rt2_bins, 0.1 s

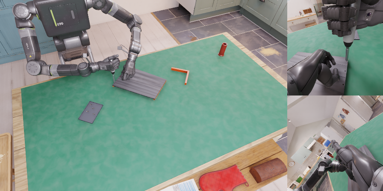R 354 236 976, -51 86 5, 86 50 7, 0, tips 65 95 80, 22 46 76, 5 44 75, -11 41 73, -29 45 75. L 382 245 803, -12 -46 -88, -97 26 0, 4, tips 18 -33 106, 18 -61 108, 7 -43 74, -10 -40 66, -21 -39 60. Base. Camera 1384 -17 1826, -60 25 -76, 38 92 1

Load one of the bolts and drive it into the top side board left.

0 128 128 126 128 128 128 255 128 128 128 128 128 128 128 127 129 128 127 128 128 128 127 128 128 128 128 128 128 245 128 128 128 128 128 128 128 128 128 128 128 128 128 128 128 128 128 128
